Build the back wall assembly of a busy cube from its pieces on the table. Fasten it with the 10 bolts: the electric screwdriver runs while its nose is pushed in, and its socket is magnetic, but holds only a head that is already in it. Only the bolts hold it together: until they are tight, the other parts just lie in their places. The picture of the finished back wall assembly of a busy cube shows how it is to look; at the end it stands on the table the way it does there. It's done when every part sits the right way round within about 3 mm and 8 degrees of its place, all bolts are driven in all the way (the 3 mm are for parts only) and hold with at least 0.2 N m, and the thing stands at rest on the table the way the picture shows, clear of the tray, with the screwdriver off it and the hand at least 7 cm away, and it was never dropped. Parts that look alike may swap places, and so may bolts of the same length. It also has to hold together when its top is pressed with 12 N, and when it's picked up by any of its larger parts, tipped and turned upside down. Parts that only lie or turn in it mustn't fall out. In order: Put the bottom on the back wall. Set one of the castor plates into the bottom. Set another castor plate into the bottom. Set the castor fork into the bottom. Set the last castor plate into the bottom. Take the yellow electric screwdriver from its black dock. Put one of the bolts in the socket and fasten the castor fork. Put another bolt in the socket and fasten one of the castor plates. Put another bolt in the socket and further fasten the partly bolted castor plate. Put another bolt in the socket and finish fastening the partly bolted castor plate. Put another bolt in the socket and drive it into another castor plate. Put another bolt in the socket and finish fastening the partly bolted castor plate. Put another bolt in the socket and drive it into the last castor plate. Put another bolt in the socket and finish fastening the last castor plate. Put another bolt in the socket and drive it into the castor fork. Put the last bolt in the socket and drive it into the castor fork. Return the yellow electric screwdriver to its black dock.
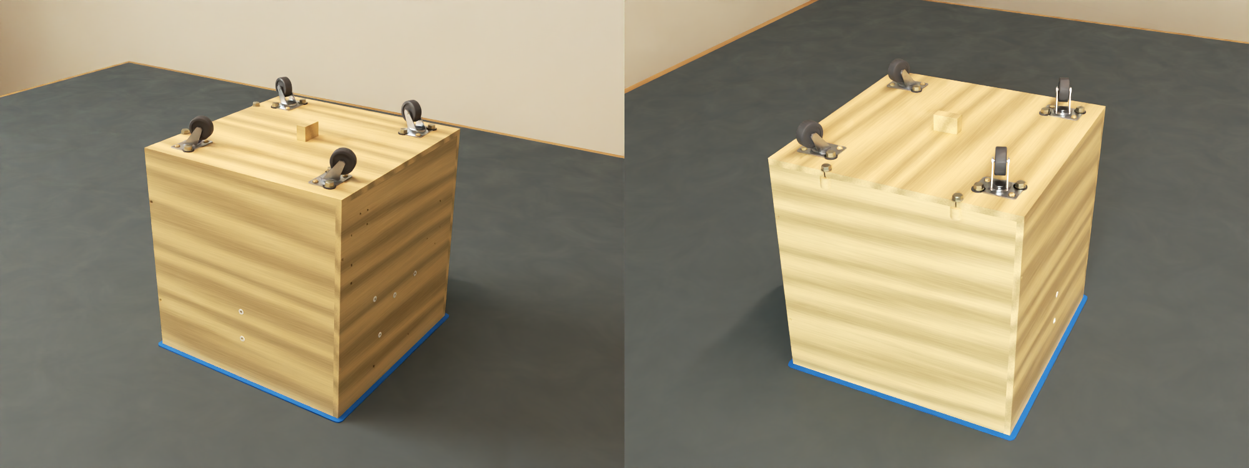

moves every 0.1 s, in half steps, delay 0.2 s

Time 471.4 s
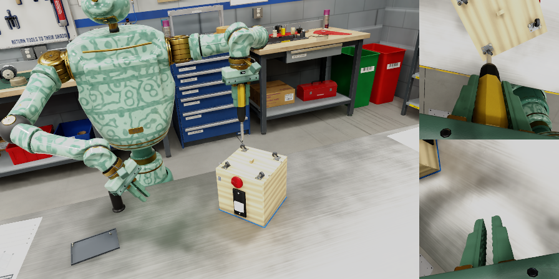C527 R434651448546589504445532423009e339586466 L522593492498600499404498472028e543551560

R411554462500534546500e529490494 L499504502
R424546468500524535500
R446534479500514521500
R468524490
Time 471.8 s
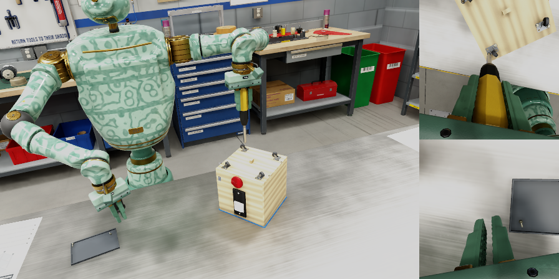C527 R413664439509600501417508444009e344582464 L524597493499600499404498472028e544552562

R485510495
R496502499
hold
hold
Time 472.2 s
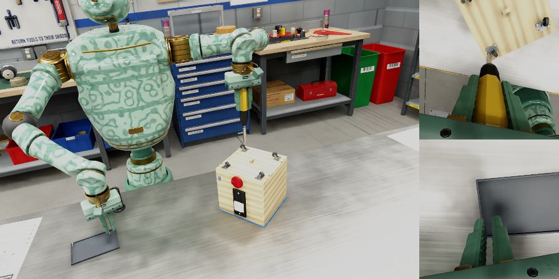C527 R405670436500600501414500450009e345584465 L524597493499600499404498472028e544552562

hold
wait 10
L499498502
L499502502
L497506501
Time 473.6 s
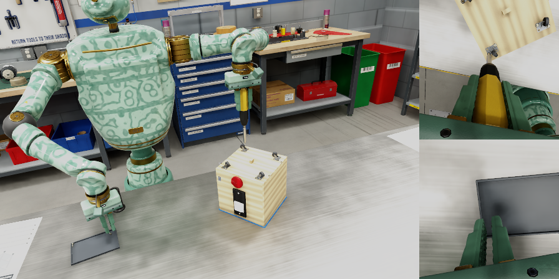C527 R406670436500600501414500449009e345584465 L524597493499600499404498472028e544552562

L497508501
L499506502
L499506502
L499506502
